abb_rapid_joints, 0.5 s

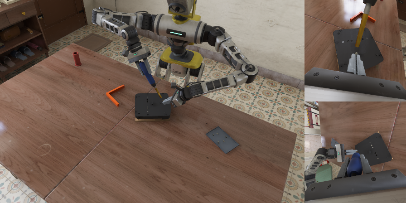R joints 111 41 -96 108 -71 59 -121, 447 -37 1034, 20 52 -83, 17 -85 -49, 30. L joints 73 51 -86 102 -66 49 -54, 437 75 858, 0 -73 -68, -100 0 0, 2. Torso joints 345. Base. Camera 1298 362 1748, -66 -28 -70, -40 92 1
T_ROB_R: MoveAbsJ [111.4,40.7,-95.5,107.5,-70.6,59.4,-120.7], vmax, fine, tool0;
T_ROB_R: g_MoveTo 30.3;
T_ROB_L: MoveAbsJ [72.7,50.5,-85.9,101.9,-66.0,49.4,-54.2], vmax, fine, tool0;
T_ROB_L: g_MoveTo 1.6;
Set_torso [345.2];
Set_base [0.0,0.0,0.0];

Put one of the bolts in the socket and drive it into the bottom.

T_ROB_R: MoveAbsJ [111.6,40.8,-95.3,107.4,-70.2,59.6,-120.8], vmax, fine, tool0;
T_ROB_R: g_MoveTo 0.1;
T_ROB_L: MoveAbsJ [76.3,49.5,-87.4,102.0,-64.8,49.6,-52.3], vmax, fine, tool0;
T_ROB_L: g_MoveTo 0.0;
Set_torso [343.2];
Set_base [-0.2,0.0,0.0];
